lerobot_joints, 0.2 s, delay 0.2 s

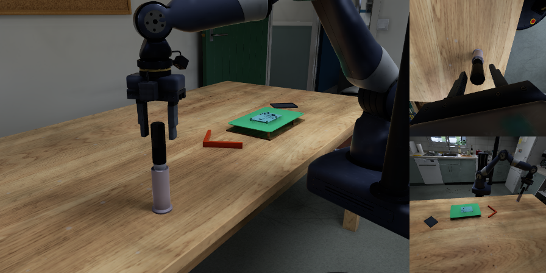R joints -71 47 52 0 80 123, 253 544 185, 0 0 -100, -79 -61 0, 54. Torso joints 430. Base. Camera -385 862 417, 78 -53 -33, -57 -82 -1
{"j1.pos": -70.5, "j2.pos": 47.4, "j3.pos": 52.0, "j4.pos": -0.1, "j5.pos": 80.4, "j6.pos": 122.8, "grip.pos": 49, "t1.pos": 430.0, "forward.pos": 0.0, "left.pos": 0.0, "turn_left.pos": 0.0}

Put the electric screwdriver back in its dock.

{"j1.pos": -70.6, "j2.pos": 45.4, "j3.pos": 44.7, "j4.pos": -0.1, "j5.pos": 89.7, "j6.pos": 122.9, "grip.pos": 49, "t1.pos": 429.9, "forward.pos": -0.1, "left.pos": 0.1, "turn_left.pos": 0.0}
